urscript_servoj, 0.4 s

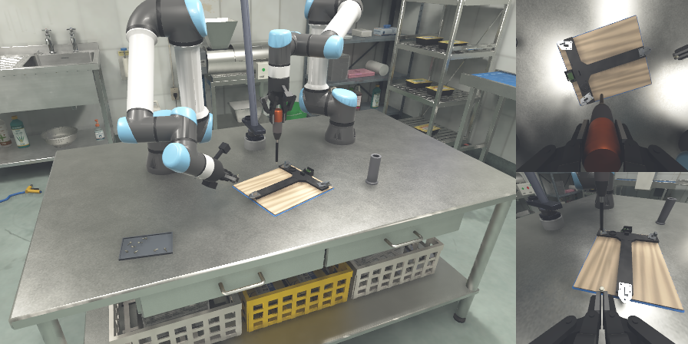R joints -14 11 124 91 55 31, 412 -229 95, -40 70 -59, 87 50 0, 2. L joints 46 -1 107 106 90 46, 288 -13 245, 0 0 -100, 0 -100 0, 35. Camera 1451 -522 700, -82 31 -48, 35 94 0
servoj([-0.2525, 0.1875, 2.1625, 1.5831, 0.9520, 0.5384]) # right
rq_move(250) # right
servoj([0.8088, -0.0220, 1.8594, 1.8429, 1.5694, 0.8109]) # left
rq_move(150) # left

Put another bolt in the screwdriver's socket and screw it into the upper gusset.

rq_move(255) # right
servoj([0.7980, -0.0289, 1.8635, 1.8398, 1.5689, 0.8002]) # left
rq_move(254) # left
